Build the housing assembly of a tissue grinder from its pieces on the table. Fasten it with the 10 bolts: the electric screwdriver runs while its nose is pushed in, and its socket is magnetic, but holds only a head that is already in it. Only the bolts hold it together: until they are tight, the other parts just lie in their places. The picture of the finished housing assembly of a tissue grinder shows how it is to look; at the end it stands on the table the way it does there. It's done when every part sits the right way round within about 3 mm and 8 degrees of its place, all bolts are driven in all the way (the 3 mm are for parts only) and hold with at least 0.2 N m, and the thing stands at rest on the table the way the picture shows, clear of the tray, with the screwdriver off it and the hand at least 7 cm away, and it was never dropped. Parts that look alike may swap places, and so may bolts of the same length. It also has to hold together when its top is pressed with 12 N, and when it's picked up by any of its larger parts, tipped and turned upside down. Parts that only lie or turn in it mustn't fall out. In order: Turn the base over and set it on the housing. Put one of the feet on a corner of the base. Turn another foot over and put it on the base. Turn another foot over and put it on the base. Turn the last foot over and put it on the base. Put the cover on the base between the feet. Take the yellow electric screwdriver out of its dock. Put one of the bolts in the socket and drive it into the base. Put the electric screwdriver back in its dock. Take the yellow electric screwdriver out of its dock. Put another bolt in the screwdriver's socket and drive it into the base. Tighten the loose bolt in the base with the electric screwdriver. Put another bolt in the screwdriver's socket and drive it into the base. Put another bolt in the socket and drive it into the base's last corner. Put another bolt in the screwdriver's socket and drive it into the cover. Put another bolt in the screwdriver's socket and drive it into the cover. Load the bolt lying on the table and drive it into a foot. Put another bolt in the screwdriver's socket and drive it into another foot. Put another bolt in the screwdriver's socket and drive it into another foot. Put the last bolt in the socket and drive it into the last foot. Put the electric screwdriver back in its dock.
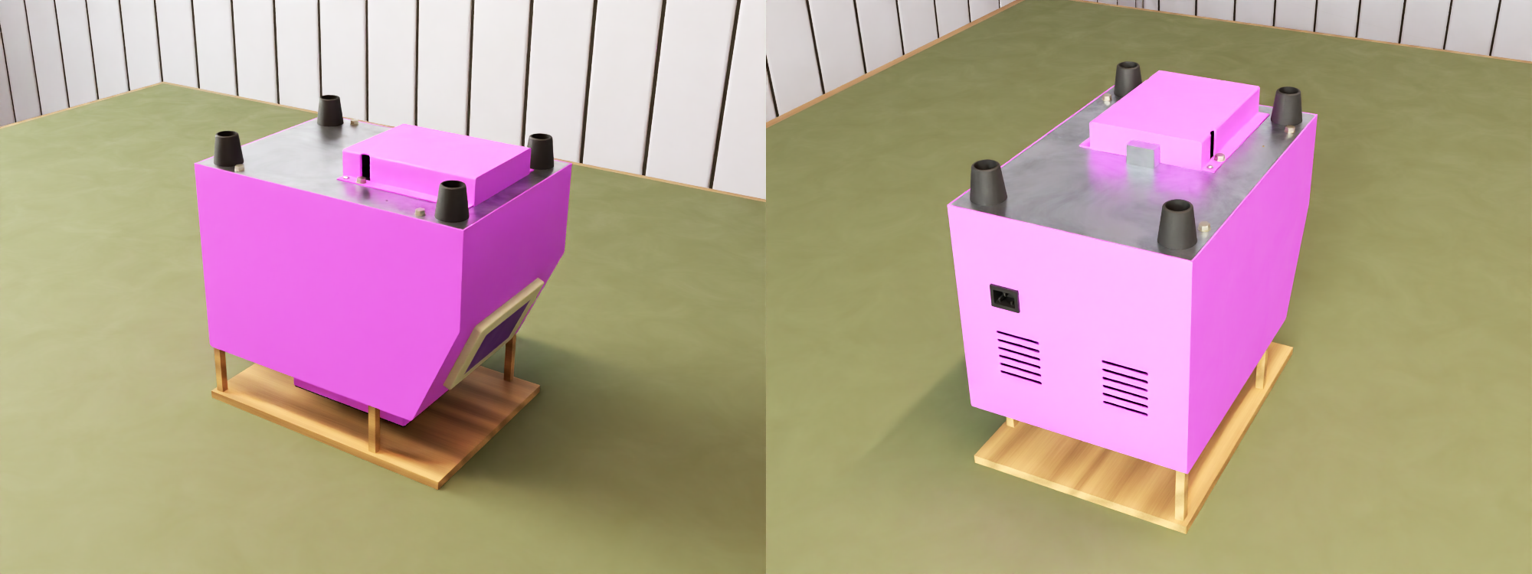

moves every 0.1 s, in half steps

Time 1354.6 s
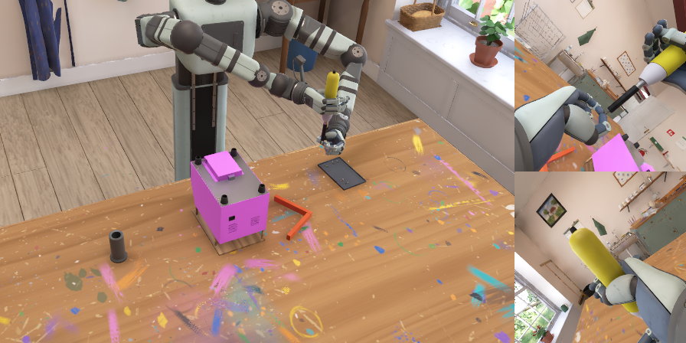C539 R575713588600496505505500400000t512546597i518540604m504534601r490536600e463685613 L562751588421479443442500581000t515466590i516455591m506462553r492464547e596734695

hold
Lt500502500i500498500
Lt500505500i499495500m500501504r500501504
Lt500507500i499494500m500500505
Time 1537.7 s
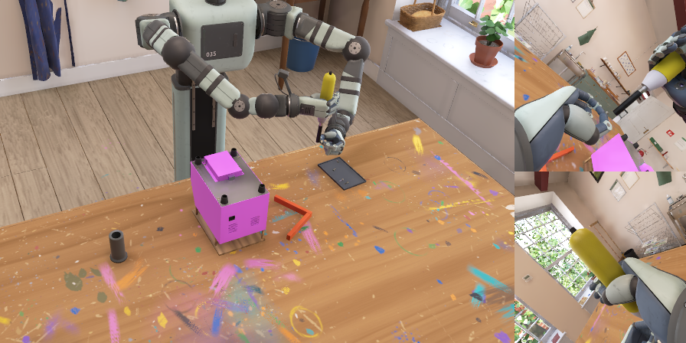C539 R568712592574497567567500426000t512546597i518539604m504534601r490535600e457694607 L562751587421479443442500581000t516466590i516456591m506463553r492464547e594720680

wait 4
R497496506
R501496510498498500500
R503496514498494498500
R508498517500492500500
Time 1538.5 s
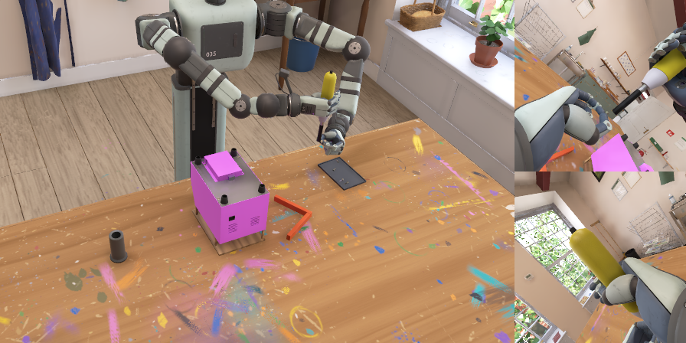C539 R569712594573496568568499427000t512546597i518539604m504534601r490535600e458695607 L562751587421479443442500581000t516466590i516456591m506463553r492464547e594720680

R506498515500494500500
R503498512498496500500 Lt500494497
R499500508
L496496502
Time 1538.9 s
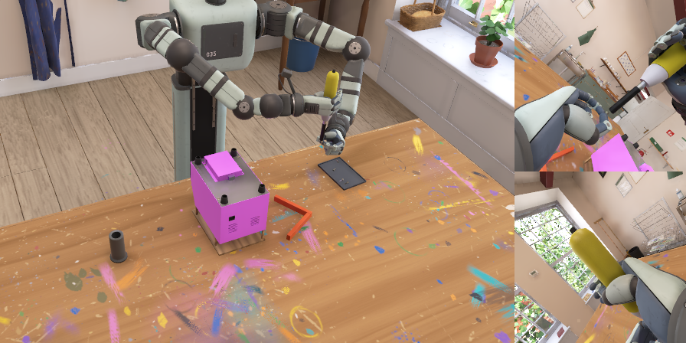C539 R571713596570497571571499430000t512546597i518539604m504534601r490535600e460696608 L562751587421479443442500581000t516466590i516456591m506463553r492464547e594720680

R496498502500500500500
hold
hold
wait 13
Lt500494496
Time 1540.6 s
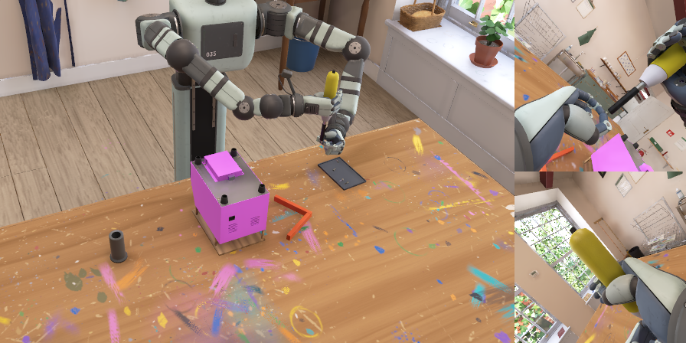C539 R571713596570496571571499430000t512546597i518539604m504534601r490535600e460696608 L562751587421479443442500581000t516466590i516456591m506463553r492464547e594720680

hold
hold
hold
hold
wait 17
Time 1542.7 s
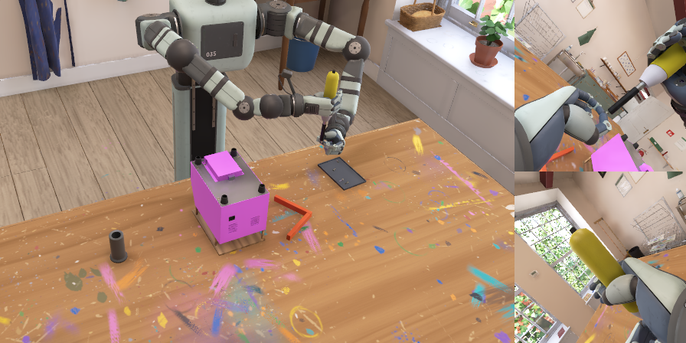C539 R571713596570496571571499430000t512546597i518539604m504534601r490535600e460696608 L562751587421479443442500581000t516466590i516456591m506463553r492464547e594720680

Li500504499
Lt499494496
hold
Lt500494496i501504498
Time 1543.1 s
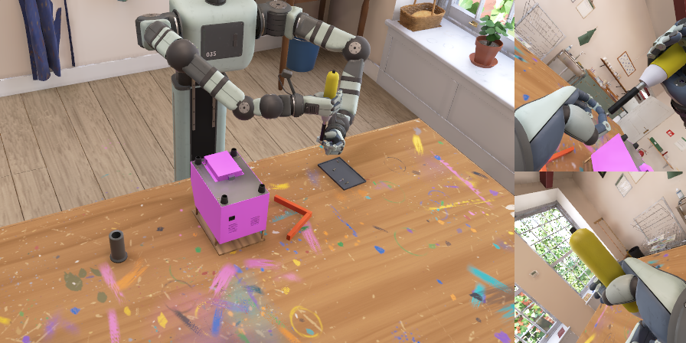C539 R571713596570496571571499430000t512546597i518539604m504534601r490535600e460696608 L562751587421479443442500581000t514465589i516455592m506463553r492464547e594720680

Li501505497
Lt501496499i501506496
R496498502
R496496502
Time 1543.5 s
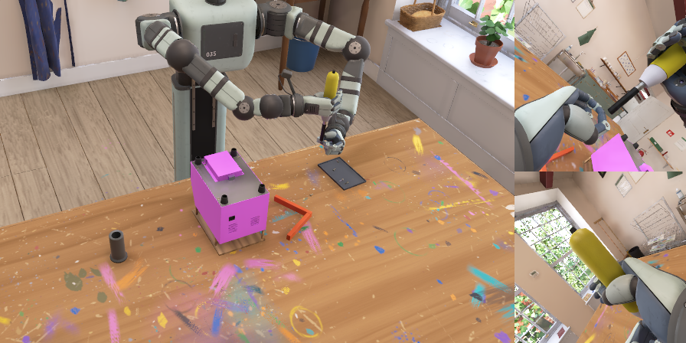C539 R571713596570496571571499430000t512546597i518539604m504534601r490535600e460696608 L562751587421479443442500581000t514464589i516457591m506463553r492464547e594720680

hold
hold
hold
hold
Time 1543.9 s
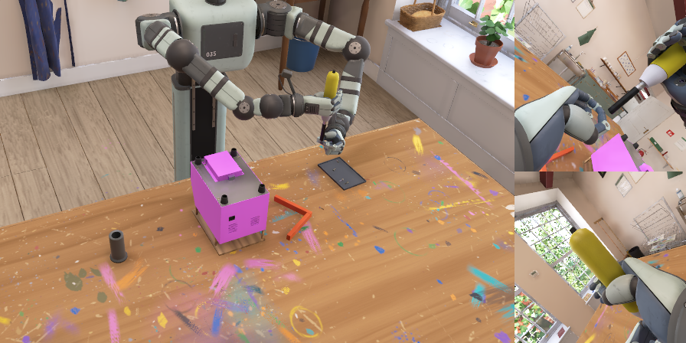C539 R571713596570496571571499430000t512546597i518539604m504534601r490535600e460696608 L562751587421479443442500581000t514464589i516457591m506463553r492464547e594720680

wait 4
R496498502
R496500504
R498500504
R498500504
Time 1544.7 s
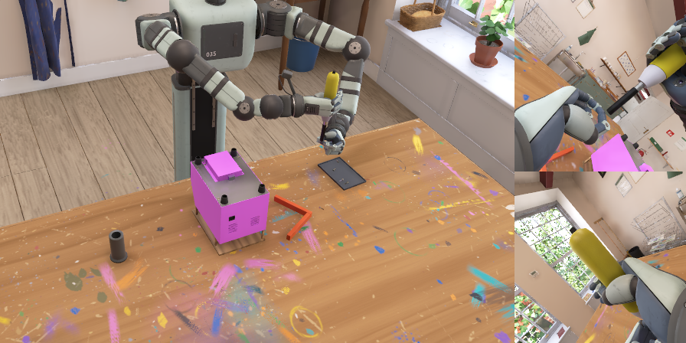C539 R571713596570496571571499430000t512546597i518539604m504534601r490535600e460697608 L562751587421479443442500581000t514464589i516457591m506463553r492464547e594720680

R496500502
hold
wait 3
R496498502
hold
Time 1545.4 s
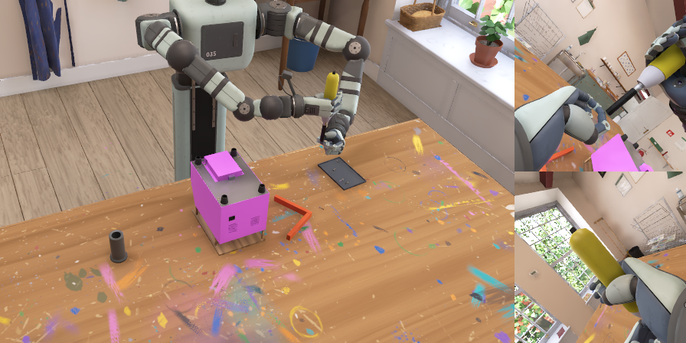C539 R571714596570496571571499430000t512546597i518539604m504534601r490535600e460697608 L562751587421479443442500581000t514464589i516457591m506463553r492464547e594720680

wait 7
R496498502
hold
hold
hold
hold
R496494504
R496492502
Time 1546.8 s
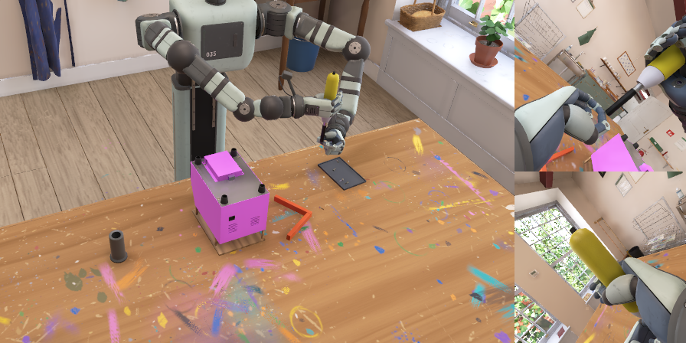C539 R571714596570496571571499430000t512546597i518539604m504534601r490535600e460697608 L562751587421479443442500581000t514464589i516457591m506463553r492464547e594720680

R496490502
R494490503
hold
R496494502500500500500
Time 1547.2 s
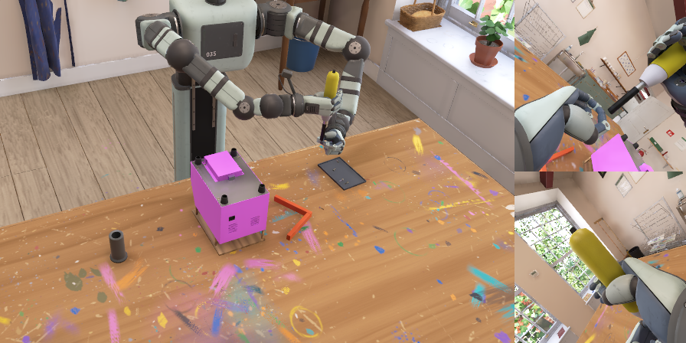C539 R571713596570496571571499429000t512546597i518539604m504534601r490535600e460696608 L562751588421479443442500581000t514464589i516457591m506463553r492464547e594720680

hold
hold
R496498502
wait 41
Lt501498499i501503498m500500501r500500501
Lt501504500i500497499m500501505r500501504
Lt500509501i499492500m500502507r500501504
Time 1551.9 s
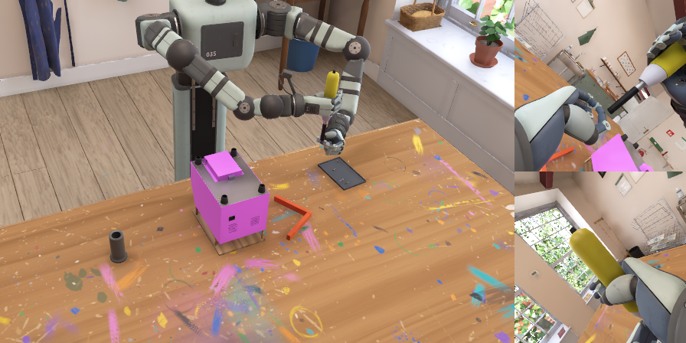C539 R571713596570496571571499430000t512546597i518539604m504534601r490535600e460697608 L562751587421479443442500581000t515466589i516455591m506464556r492465550e594720680

Lt500510502i499491501m500501507r500502506
Lt500507501i499494501m500499505r500501504
Lr500501504
Lt500501500r500500502
hold
